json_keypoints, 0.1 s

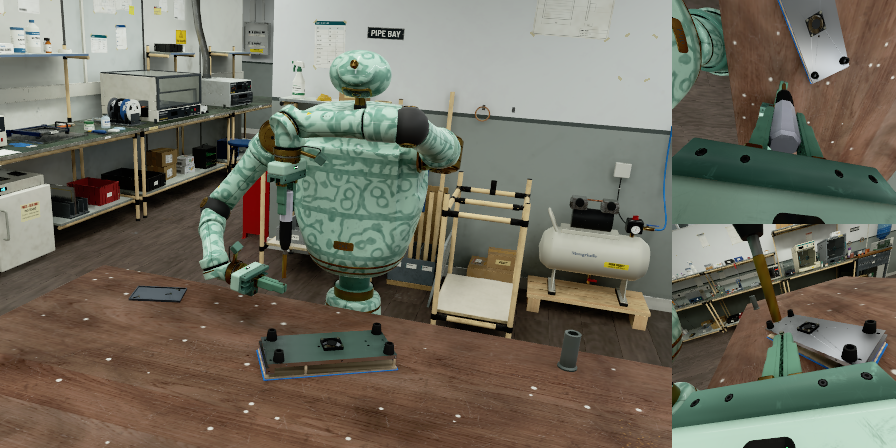R 373 -100 887, 16 98 -7, 99 -16 -1, 2. L 372 -92 1103, 0 0 -100, 99 -15 0, 29. Base. Camera 1757 454 1515, -92 -27 -29, -30 95 5
{"right": {"points": [353.6, -217.9, 896.0, 361.8, -98.0, 887.2, 383.4, -101.5, 887.1]}, "left": {"points": [371.8, -92.3, 1222.8, 396.7, -95.5, 1102.9, 348.0, -88.1, 1102.7]}, "base": [0.0, 0.0, 0.000]}

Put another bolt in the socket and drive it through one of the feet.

{"right": {"points": [353.8, -218.0, 895.9, 362.9, -98.3, 887.0, 382.6, -101.5, 886.9]}, "left": {"points": [372.3, -92.4, 1221.9, 392.2, -94.9, 1102.0, 353.4, -89.0, 1101.8]}, "base": [0.0, 0.3, 0.000]}
